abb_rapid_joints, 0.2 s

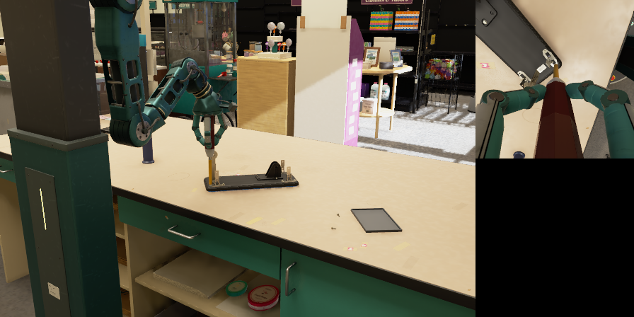R joints -3 -3 131 -17 -90 -159, 393 -15 163, 1 -1 -100, -92 40 -1, 23, tips 0 -20 151, 20 12 151, -15 9 151. Torso joints 728. Base. Camera -717 -969 543, 76 58 -28, 60 -80 -1
MoveAbsJ [-3.4,-2.8,130.6,-17.3,-90.1,-159.2], vmax, fine, tool0;
g_MoveTo 23.4;
Set_thumb [0.0,-19.8,151.1];
Set_index [20.0,11.5,150.8];
Set_middle [-14.8,8.6,150.5];
Set_torso [727.7];
Set_base [0.0,0.0,0.0];

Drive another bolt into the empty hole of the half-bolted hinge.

MoveAbsJ [-3.4,-2.9,130.1,-17.3,-89.8,-159.0], vmax, fine, tool0;
g_MoveTo 8.9;
Set_thumb [2.0,-4.1,143.3];
Set_index [-18.0,1.6,127.8];
Set_middle [12.1,2.6,135.7];
